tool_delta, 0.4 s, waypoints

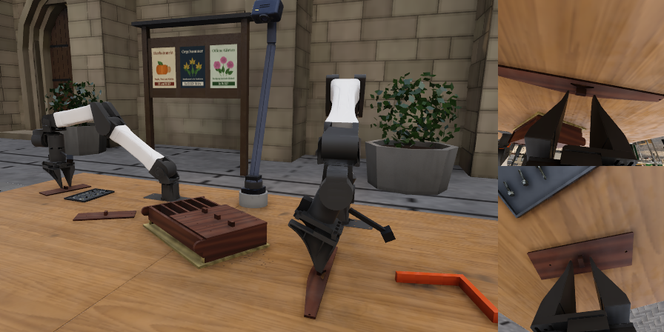R -715 345 1361, 0 100 0, -60 0 -80, 30. L 156 338 693, -35 93 12, -35 -1 -94, 40. Camera 368, 0 19 98, 100 -1 0

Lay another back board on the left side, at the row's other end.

R500500500 L502499507502499500504
